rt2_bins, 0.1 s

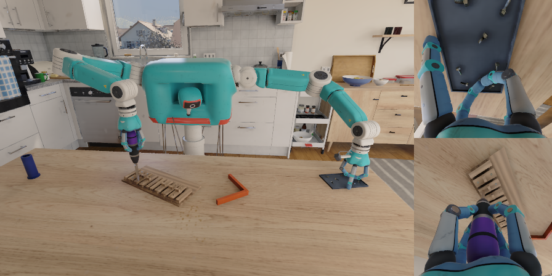R 418 -148 172, 1 -1 -100, 17 98 0, 29, tips 0 -21 122, 21 0 122, 0 21 122, -21 0 122. L 291 717 4, 0 0 -100, -50 -86 0, 0, tips 0 5 110, 87 0 116, 0 -5 111, -87 0 116. Base. Camera 1140 234 535, -91 -12 -40, -13 99 -2

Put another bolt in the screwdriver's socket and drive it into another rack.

0 128 128 128 128 128 128 227 128 128 128 128 128 128 128 128 128 128 128 128 128 128 129 128 128 128 255 128 128 128 128 128 128 128 128 128 129 128 129 128 128 128
